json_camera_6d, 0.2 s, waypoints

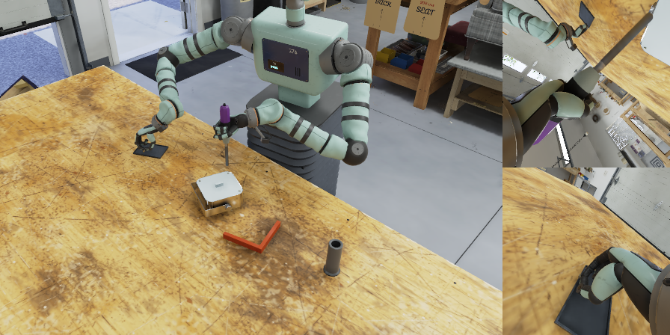R -404 -63 1726, -11 92 38, -96 -19 19, 0, tips 15 33 90, 16 44 92, 6 37 59. L -111 -99 1416, -60 55 -58, 79 31 -52, 0, tips 30 -55 86, 17 -30 60, 5 -29 59. Base. Camera 1026, 0 -79 -61
{"right": {"position": [-0.404, -0.063, 1.726], "rotation": [-0.248, 0.350, -0.903, -0.963, -0.191, 0.190], "gripper": 0.000, "thumb": [0.015, 0.033, 0.090], "index": [0.016, 0.044, 0.092], "middle": [0.006, 0.037, 0.059]}, "left": {"position": [-0.111, -0.099, 1.416], "rotation": [0.108, 0.777, 0.621, 0.795, 0.308, -0.523], "gripper": 0.000, "thumb": [0.030, -0.055, 0.086], "index": [0.017, -0.030, 0.060], "middle": [0.005, -0.029, 0.059]}, "base": [0.000, 0.000, 0.000]}

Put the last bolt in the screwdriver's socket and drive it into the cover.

{"right": {"position": [-0.403, -0.074, 1.714], "rotation": [-0.240, 0.336, -0.911, -0.965, -0.181, 0.188], "gripper": 0.000, "thumb": [0.015, 0.034, 0.090], "index": [0.016, 0.042, 0.091], "middle": [0.005, 0.036, 0.060]}, "left": {"position": [-0.111, -0.108, 1.409], "rotation": [0.110, 0.774, 0.623, 0.795, 0.308, -0.523], "gripper": 0.000, "thumb": [0.029, -0.062, 0.081], "index": [0.018, -0.039, 0.043], "middle": [0.005, -0.039, 0.048]}, "base": [0.000, 0.000, 0.000]}
